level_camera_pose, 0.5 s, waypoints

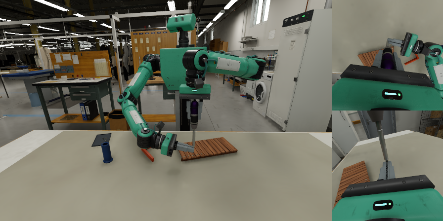R 93 388 593, 96 17 -21, -22 0 -98, 2. L 102 235 589, 0 100 0, -97 0 22, 29. Base. Camera 515, -1 33 94, 100 4 0
R523597398596517479478500402002 L526559397500600500403500522029 B500500500

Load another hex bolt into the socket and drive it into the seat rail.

R523597398596517479478500402003 L526560397500600500403500522000
